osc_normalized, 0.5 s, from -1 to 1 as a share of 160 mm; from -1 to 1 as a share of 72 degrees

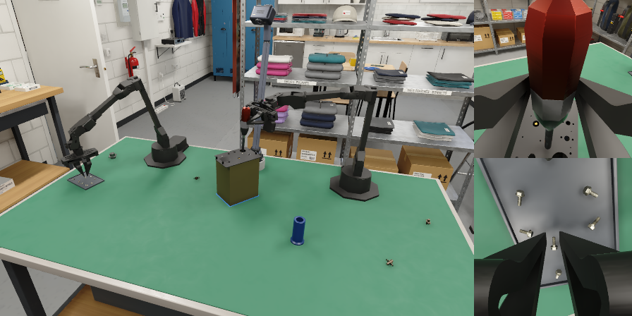R 356 -719 788, -3 -1 -100, 88 -47 -2, 11. L 233 14 1083, 82 -51 -26, -52 -85 3, 33. Camera 1341 318 1507, -85 -26 -45, -29 96 0

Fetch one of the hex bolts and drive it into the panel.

[0.000, 0.000, 0.000, 0.000, 0.000, 0.000, 0.67, 0.003, 0.008, -0.009, 0.000, 0.003, 0.005, 0.15]
